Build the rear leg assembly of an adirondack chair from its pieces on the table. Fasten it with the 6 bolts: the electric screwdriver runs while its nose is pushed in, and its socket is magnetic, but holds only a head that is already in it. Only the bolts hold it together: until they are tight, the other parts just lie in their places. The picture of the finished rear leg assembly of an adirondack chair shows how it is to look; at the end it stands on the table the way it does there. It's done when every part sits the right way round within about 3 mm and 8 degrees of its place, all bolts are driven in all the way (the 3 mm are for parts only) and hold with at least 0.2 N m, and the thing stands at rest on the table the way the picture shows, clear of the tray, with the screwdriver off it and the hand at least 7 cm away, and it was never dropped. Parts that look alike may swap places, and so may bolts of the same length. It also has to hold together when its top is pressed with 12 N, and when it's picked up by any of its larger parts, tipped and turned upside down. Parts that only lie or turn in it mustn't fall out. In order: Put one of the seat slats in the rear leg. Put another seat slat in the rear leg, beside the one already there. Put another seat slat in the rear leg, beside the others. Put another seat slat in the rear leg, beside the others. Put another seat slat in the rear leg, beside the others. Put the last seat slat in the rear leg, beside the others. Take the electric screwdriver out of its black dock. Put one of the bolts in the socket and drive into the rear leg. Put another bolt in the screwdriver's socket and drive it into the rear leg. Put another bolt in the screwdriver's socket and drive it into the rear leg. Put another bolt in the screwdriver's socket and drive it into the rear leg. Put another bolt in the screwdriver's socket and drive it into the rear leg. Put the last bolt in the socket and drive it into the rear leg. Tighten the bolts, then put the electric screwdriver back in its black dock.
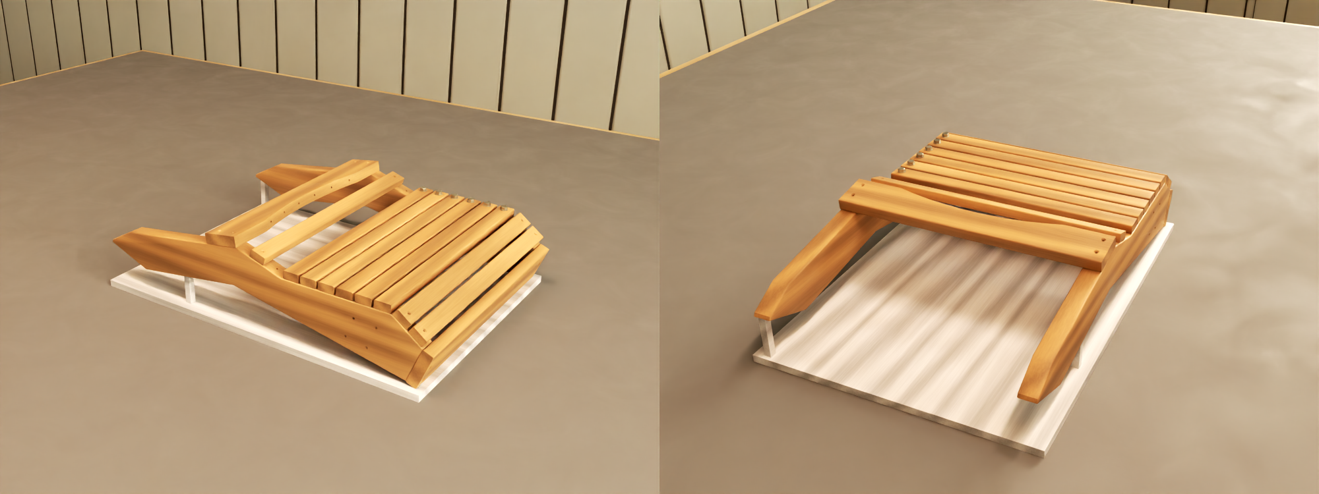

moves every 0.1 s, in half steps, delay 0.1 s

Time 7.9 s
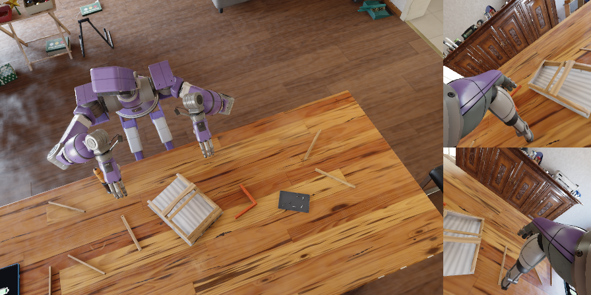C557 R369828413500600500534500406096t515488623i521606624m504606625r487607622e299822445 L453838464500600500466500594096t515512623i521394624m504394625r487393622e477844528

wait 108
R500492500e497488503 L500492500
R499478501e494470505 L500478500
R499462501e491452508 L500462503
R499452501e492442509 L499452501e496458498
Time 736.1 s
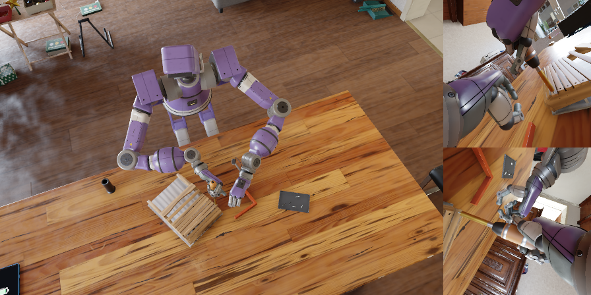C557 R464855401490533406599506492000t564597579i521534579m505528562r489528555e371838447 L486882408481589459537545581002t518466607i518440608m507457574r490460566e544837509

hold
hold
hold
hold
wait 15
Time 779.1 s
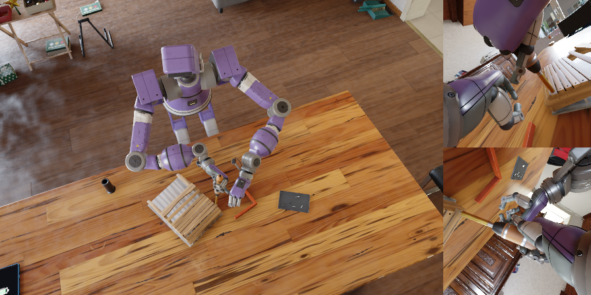C557 R469855407487517402598519490000t564596579i521533578m505528562r489528555e379841446 L486881408481589459537545581002t518466607i518440608m507457574r490460566e544837509

R499502501
hold
R500502500497500503500
hold
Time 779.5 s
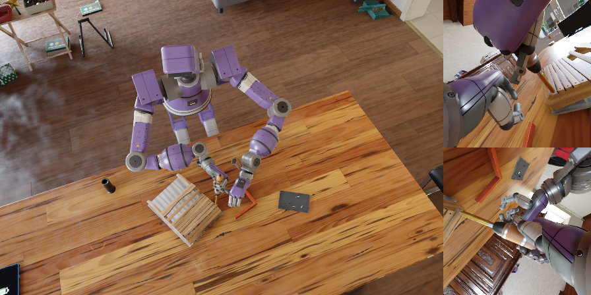C557 R469855407486516402597520490000t564597579i521533578m505528562r489528555e379841446 L486882408481589459537545581002t518466607i518440608m507457574r490460566e544837509

R500502500497498503500
R500502500497498503500
hold
hold
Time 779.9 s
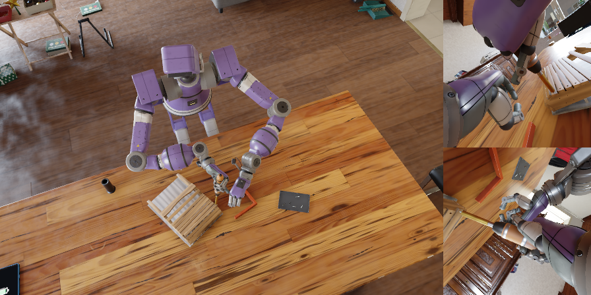C557 R469855407487514402597521490000t564597579i521533578m505528562r489528555e380841446 L486881408481589459537545581002t518466607i518440608m507457574r490460566e544837509

hold
hold
hold
hold
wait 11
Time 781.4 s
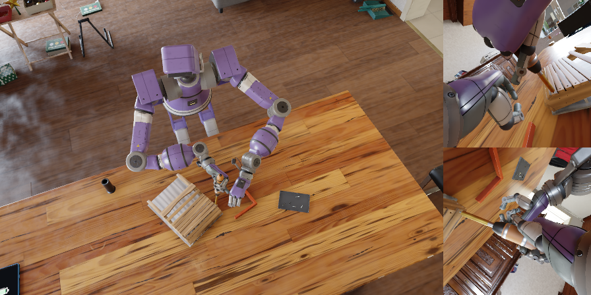C557 R469855407487514402597521490000t564597579i521533578m505528562r489528555e380841446 L486881408481589459537545581002t518466607i518440608m507457574r490460566e544837509

hold
hold
hold
hold
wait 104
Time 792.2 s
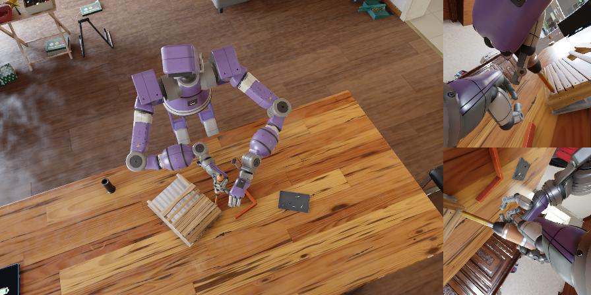C557 R469855407487514402597521490000t564597579i521533578m505528562r489528555e380841446 L486881408481589459537545581002t518466607i518440608m507457574r490460566e544837509

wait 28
R500502500
R501502501
hold
R503502500
R503502500
R501502501
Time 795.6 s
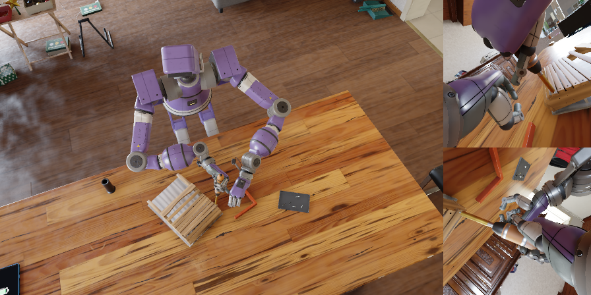C557 R470855408487514402597521490000t564597579i521533578m505528562r489528555e380841446 L486881408481589459537545581002t518466607i518440608m507457574r490460566e544837509

R501502501
R503502503
hold
hold
hold
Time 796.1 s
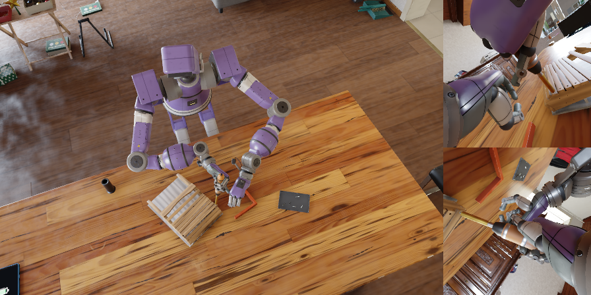C557 R470855408487513402597522490000t564596579i521533578m505528562r489528555e381841446 L486882408481589459537545581002t518466607i518440608m507457574r490460566e544837509

hold
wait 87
R501502501500500500500
R503502503497500503500
R505502506496500504500
